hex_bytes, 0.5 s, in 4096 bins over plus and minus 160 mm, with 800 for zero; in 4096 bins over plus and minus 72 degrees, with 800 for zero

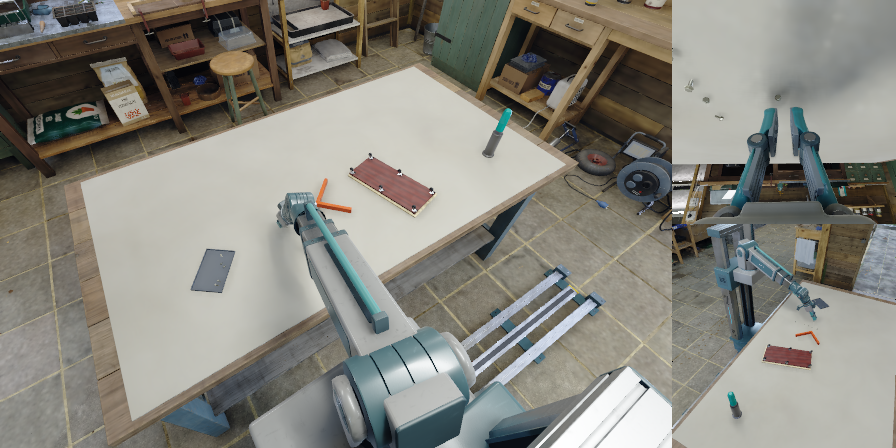R -177 868 674, -34 85 40, -76 0 -65, 13. Base. Camera 902, 0 79 61, 100 0 0

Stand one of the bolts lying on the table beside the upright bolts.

7638C47367F55CF7FED2A800800800
